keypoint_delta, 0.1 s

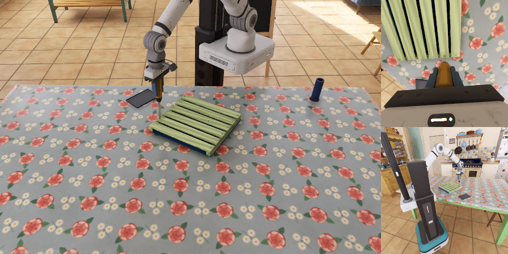R -139 730 1118, -1 100 1, -52 0 -86, 29. Base. Camera 1672, 0 64 77, 100 0 0

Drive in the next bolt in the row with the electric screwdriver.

R500506500492500483512500517 B500500500
